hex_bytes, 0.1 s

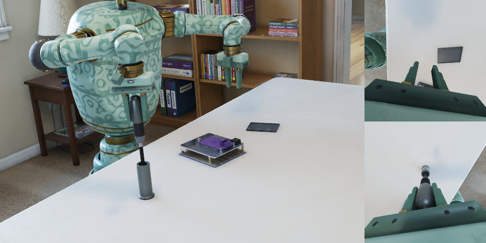R -162 466 1366, 1 100 0, -99 1 12, 34. L 153 555 1917, 0 100 0, 79 0 -61, 34. Base. Camera 1476, -3 34 94, 100 8 0

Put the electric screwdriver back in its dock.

7FD7FD8D3800800800C47800800800800800800B17800800800
